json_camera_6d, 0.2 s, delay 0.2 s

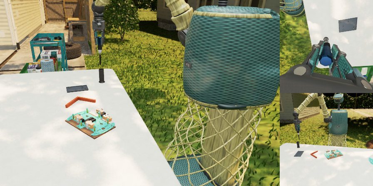R -289 -367 1523, -3 91 40, -100 -6 6, 26. Base. Camera 599, 3 -92 -40
{"arm": {"position": [-0.289, -0.367, 1.523], "rotation": [-0.076, 0.402, -0.913, -0.997, -0.057, 0.058], "gripper": 0.026}, "base": [0.000, 0.000, 0.000]}

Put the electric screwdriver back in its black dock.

{"arm": {"position": [-0.293, -0.371, 1.560], "rotation": [-0.320, 0.389, -0.864, -0.947, -0.148, 0.284], "gripper": 0.000}, "base": [0.000, 0.000, 0.000]}
